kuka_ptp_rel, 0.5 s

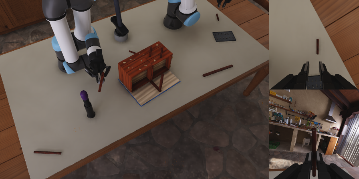R joints 0 19 154 265 104 -15, 477 -348 280, 97 -26 1, -25 -93 25, 10. L joints -90 -16 136 119 90 -121, 192 739 137, 0 -1 -100, 52 86 -1, 26. Camera 1093 -509 1119, -48 27 -83, 49 87 0

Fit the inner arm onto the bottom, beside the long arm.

R: PTP_REL {A1 -0.11, A2 0.06, A3 0.00, A4 0.19, A5 -0.25, A6 0.00}
R: GRIP(0.0)
L: PTP_REL {A1 -5.40, A2 9.02, A3 1.65, A4 10.69, A5 -0.19, A6 -4.91}
